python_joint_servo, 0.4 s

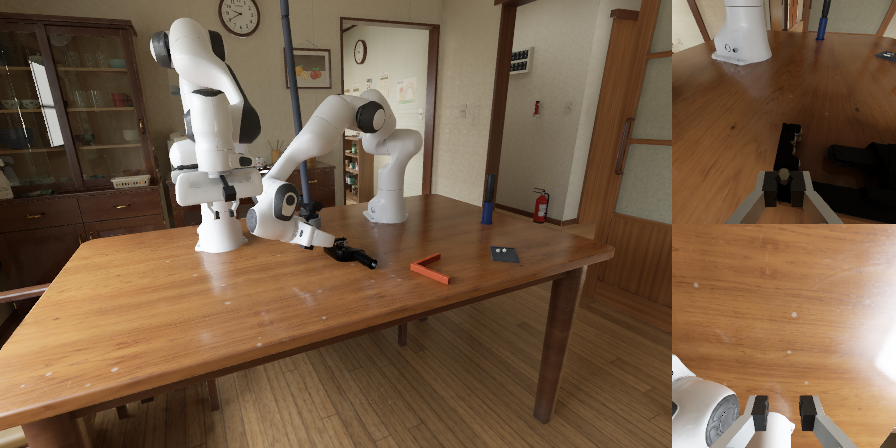R joints 12 -15 -14 151 -5 43 -4, 470 -371 990, 0 1 -100, 10 -99 -1, 26. L joints 52 54 15 86 -18 108 1, 291 -42 817, -24 89 -40, 97 26 0, 11. Camera 1354 -440 1218, -88 37 -30, 39 92 -3
right.servo_j([0.203, -0.260, -0.241, 2.640, -0.086, 0.756, -0.073])
right.gripper.move(0.026)
left.servo_j([0.915, 0.946, 0.264, 1.509, -0.314, 1.889, 0.010])
left.gripper.move(0.011)

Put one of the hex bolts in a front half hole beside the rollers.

left.servo_j([0.917, 0.959, 0.262, 1.503, -0.316, 1.883, 0.011])
left.gripper.move(0.000)
